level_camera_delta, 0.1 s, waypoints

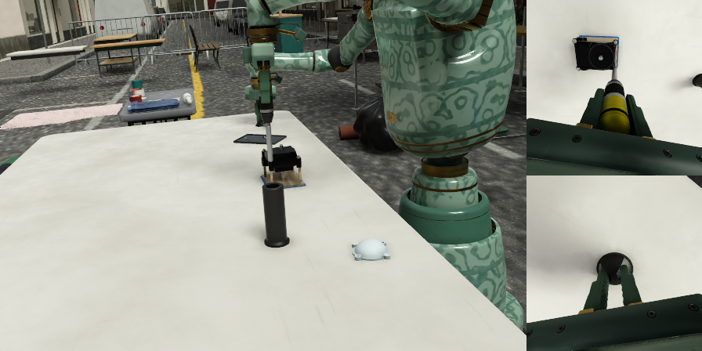R -35 405 1931, 0 100 0, 77 0 -63, 19. L -10 205 1223, -3 100 -1, -3 -1 -100, 31. Base. Camera 428, -2 31 95, 100 8 0

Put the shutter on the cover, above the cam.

R499501500500500500496 L500505501501500500490 B500501500
